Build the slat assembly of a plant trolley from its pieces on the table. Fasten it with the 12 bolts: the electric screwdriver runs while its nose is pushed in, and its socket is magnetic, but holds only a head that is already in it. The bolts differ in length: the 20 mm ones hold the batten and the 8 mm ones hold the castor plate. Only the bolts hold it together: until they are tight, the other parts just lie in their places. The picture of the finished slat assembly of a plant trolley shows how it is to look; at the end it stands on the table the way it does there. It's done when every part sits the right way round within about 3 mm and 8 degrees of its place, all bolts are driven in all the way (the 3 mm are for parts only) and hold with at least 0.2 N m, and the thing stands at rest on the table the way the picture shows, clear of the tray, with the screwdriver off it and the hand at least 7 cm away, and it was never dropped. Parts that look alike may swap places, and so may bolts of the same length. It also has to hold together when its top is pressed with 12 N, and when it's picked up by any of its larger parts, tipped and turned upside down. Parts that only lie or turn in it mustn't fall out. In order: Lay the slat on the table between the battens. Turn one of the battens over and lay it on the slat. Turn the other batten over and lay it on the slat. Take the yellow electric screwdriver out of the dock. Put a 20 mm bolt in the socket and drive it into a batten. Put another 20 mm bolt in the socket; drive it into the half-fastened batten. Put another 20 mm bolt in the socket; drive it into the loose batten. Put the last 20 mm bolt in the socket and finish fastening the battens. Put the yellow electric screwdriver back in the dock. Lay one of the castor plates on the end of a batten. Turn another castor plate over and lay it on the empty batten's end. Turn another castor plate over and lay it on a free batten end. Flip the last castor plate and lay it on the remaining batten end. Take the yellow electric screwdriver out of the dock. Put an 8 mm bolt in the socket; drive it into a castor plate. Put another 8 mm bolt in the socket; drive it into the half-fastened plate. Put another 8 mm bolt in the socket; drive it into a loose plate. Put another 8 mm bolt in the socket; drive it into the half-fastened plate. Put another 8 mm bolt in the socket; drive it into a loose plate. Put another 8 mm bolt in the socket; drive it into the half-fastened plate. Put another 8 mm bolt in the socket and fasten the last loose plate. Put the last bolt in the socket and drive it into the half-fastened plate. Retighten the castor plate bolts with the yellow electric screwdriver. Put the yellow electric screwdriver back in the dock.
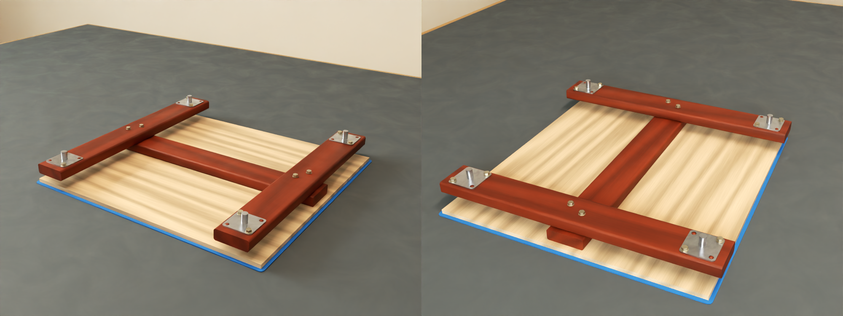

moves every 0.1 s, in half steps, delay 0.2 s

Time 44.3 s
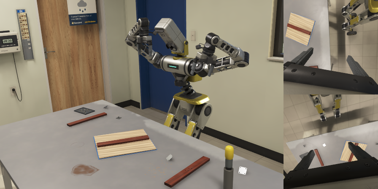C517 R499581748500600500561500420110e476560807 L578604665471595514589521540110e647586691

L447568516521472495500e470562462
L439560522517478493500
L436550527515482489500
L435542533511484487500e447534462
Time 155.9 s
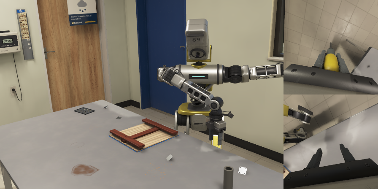C517 R590680603501600502545501411058e535596639 L740625608496600497432495427034e708599666

R494500499 L494498495 B488499581
R490500497 L495496496 B488499578
R490500497500502500500 L499494498500500497500 B488499575
R489500498500504500500 L500494500 B489500571
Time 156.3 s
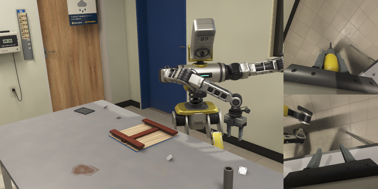C517 R618680612501600501565501424058e555596634 L761625654497600496452495412034e716600703

R486500495500504500500 L500492497 B490500567
R485500493500504500500 L500490497502498499500 B491499562
R484500492500504500500 L501488494 B492499556
R483498490500504500500 L498500494509500499500 B493500551
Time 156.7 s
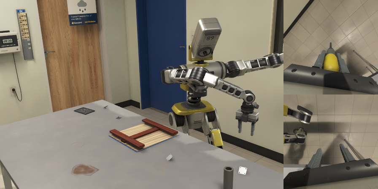C517 R637680625500600502579501438058e571595633 L770624697499600496472496404034e716599735

R485500489500504500500 L499506481507502500500 B493500545
R485500489500506500500 L500504470503504500500e503500480 B494500539
R479500488500506500500 L497496462500506500500 B495500532
R479500485500506500500 L499498461500506500500e506502474 B496500525
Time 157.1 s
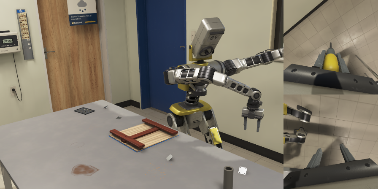C517 R646680634500600502585501448058e582594634 L771623725500600500486500401034e712598756

R479502485500506500500 L499498458500506500500 B497500519
R479500485500506500500 L499498458500506500500 B498500512
R479498485500506500500 L501496457499506498500e504498472
R479500485500506500500e481490491 L501498457500508500500 B494500498
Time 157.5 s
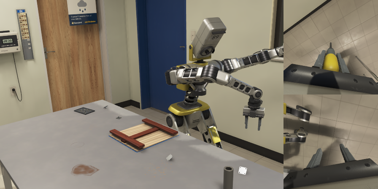C517 R650680639500600501587501452058e585593633 L770624736500600500491500400034e710598763

R479500485500506500500 L499498458500508500500 B484500492
R479498488500506500500 L497496465499506498500e504498475 B471500487
R479498491500506500500 L496496471499504498500 B460500482
R483498493500506500500 L496496471500504500500 B450501478
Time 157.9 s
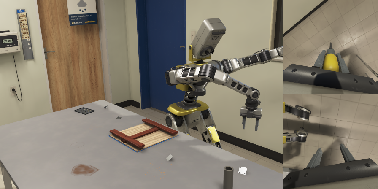C517 R644680638500600501585501448058e580591633 L769624728500600500485500401034e710596759

R486496491 L497496472500504500500 B443502475
R486500495500502500500 L496498478500504500500 B437502473
R489500495500504500500 L495498484 B434501471
R490500497 L495496486500502500500 B433501470
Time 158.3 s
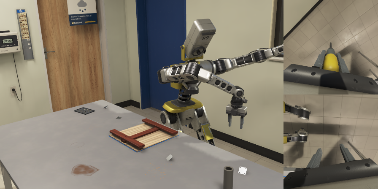C517 R625680650500600502580501439058e561591650 L759624728500600500476500403034e702596764

R493500497e499490498 L497496492 B435502470
R500500500 Le503504500 B439502472
R506500501 L504502505 B444502475
R508504501500498500500 L505502511500498500500 B452501479
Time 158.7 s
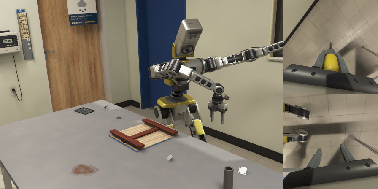C517 R603680672500600502573501431058e540590677 L744623735500600500466500406034e692595777

R511500502 L505498516 B461501483
R512500503500496500500 L505498521500496500500 B472500487
R515500504500496500500 L509500523 B484500492
R516502505500496500500 L509498523500496500500 B495500496
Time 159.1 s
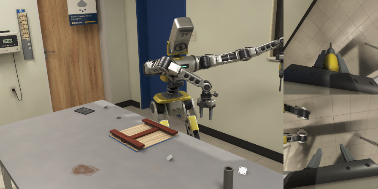C517 R592680690501600501569500427058e529590699 L736623746500600499461500408034e686597790

R512502503 L507500517 B502500493
R502500499 L500500500 B505500484
R485500493500504500500 L490496473500504500500 B506500474
R473500490500506500500 L483496453500508500500 B508500464
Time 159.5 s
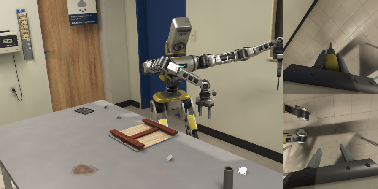C517 R592680694501600501569500428058e529591704 L735623751500600499462500408034e685597795

R469500491502508499500 L482498449502508499500 B510499455
R467500492502508499500 L480498448502508499500 B512499446
R468500494500508500500 L476498450500508500500 B513499439
R470500497500508500500 L478498456500508500500 B515499433
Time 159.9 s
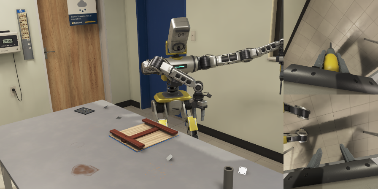C517 R577680686501600501558501419058e516590703 L727624722500600499449500414034e684596773

R476500500500508500500 L480498465500506500500 B516499428
R478500501500506500500 L479498468499506498500 B517499423
R482500503500504500500 L480496475499506498500 B518499420
R484500502500504500500 L484496482500504500500 B519499418
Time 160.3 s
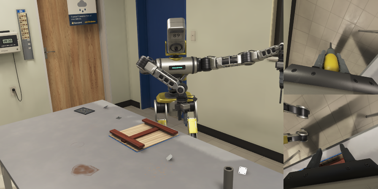C517 R550680678501600501536500407058e494588707 L704624676500600500429500429034e673595735

R488500501 L486498488 B519498417
R494500502 L491498494 B518498418
B518498420
R503500500 L505496504 B517499422
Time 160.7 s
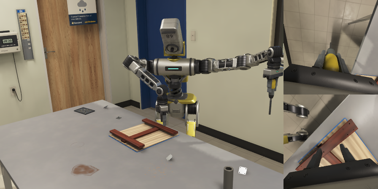C517 R519680676502600501510500400058e473587718 L667624632500600500413500451034e652594698

R506500495 L512498506 B517499426
R511500495500498500500 L517498510500498500500 B516499432
R514498492500496500500 L524498512498496501500 B514499438
R516500491500494500500 L532498514498494501500 B512500445
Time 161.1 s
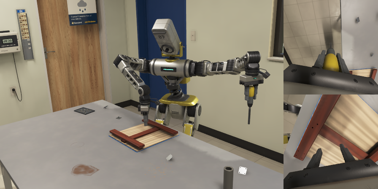C517 R493680680502600500487500401058e458588731 L627624603500600500404500472034e627594671

R519498489500494500500 L538498515500494500500 B510500453
R521500485500494500500 L542498514500494500500 B509500462
R523500484500492500500 L546498516500492500500 B507500471
R524500482500492500500 L550498518500492500500 B504500480
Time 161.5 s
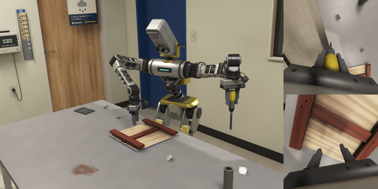C517 R479680684502600500475500403058e451589741 L603623592500600499401500484034e612595657

R527498480500492500500 L553498518500492500500 B502500490
R526498478500492500500 L555498517501490502500
R523500481500492500500 L548498515501492502500
R516502488498494501500 L533500511500494500500
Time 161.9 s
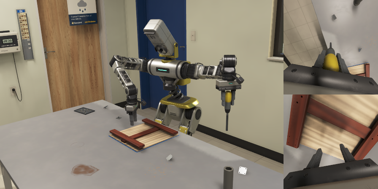C517 R476680683502600500473501404058e451591742 L598623589500600499401500486034e611597655

R506500495 L515498507
R502500499 L504496502
R500500497500500500500
hold
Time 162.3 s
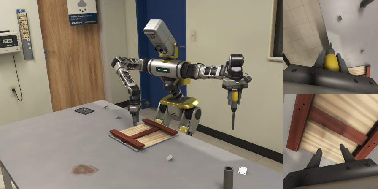C517 R480680680501600500478500403058e454592739 L606624591500600500402499481034e616598657

hold
hold
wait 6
R497500502500500500503 L497498502
R489500513500502500500 L489496508500504500500
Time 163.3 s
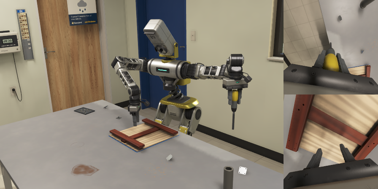C517 R480680680501600500478500403058e454592739 L606623591500600500402500481034e615598657

R477500526500504500493 L475496516500508500500e516498508
R456498545500506500500 L452494530500514500500
R439498562500508500497 L435494543500518500500e523498515
R431502572500510500500 L426494551500522500500
